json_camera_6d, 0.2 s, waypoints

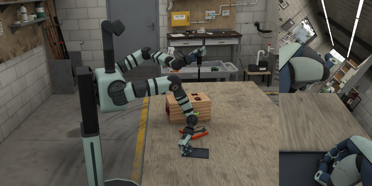R 273 352 1595, 21 97 10, -82 23 -52, 0, tips 15 34 89, 16 46 90, 6 37 53, -8 36 47. L 408 -259 1685, 76 -13 -63, -48 53 -69, 0, tips 33 -54 86, 17 -30 64, 5 -28 61, -8 -26 55. Base. Camera 892, -5 -94 -34
{"right": {"position": [0.273, 0.352, 1.595], "rotation": [0.533, -0.030, -0.846, -0.820, 0.231, -0.524], "gripper": 0.000, "thumb": [0.015, 0.034, 0.089], "index": [0.016, 0.046, 0.090], "middle": [0.006, 0.037, 0.053], "ring": [-0.008, 0.036, 0.047]}, "left": {"position": [0.408, -0.259, 1.685], "rotation": [-0.425, -0.836, -0.348, -0.485, 0.535, -0.692], "gripper": 0.000, "thumb": [0.033, -0.054, 0.086], "index": [0.017, -0.030, 0.064], "middle": [0.005, -0.028, 0.061], "ring": [-0.008, -0.026, 0.055]}, "base": [0.000, 0.000, 0.000]}

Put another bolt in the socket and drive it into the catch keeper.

{"right": {"position": [0.272, 0.352, 1.596], "rotation": [0.533, -0.029, -0.846, -0.820, 0.231, -0.524], "gripper": 0.000, "thumb": [0.015, 0.039, 0.087], "index": [0.016, 0.040, 0.087], "middle": [0.006, 0.038, 0.053], "ring": [-0.008, 0.035, 0.048]}, "left": {"position": [0.408, -0.260, 1.684], "rotation": [-0.422, -0.836, -0.351, -0.486, 0.535, -0.691], "gripper": 0.000, "thumb": [0.028, -0.064, 0.080], "index": [0.017, -0.036, 0.042], "middle": [0.005, -0.039, 0.045], "ring": [-0.006, -0.037, 0.041]}, "base": [0.000, 0.000, 0.000]}
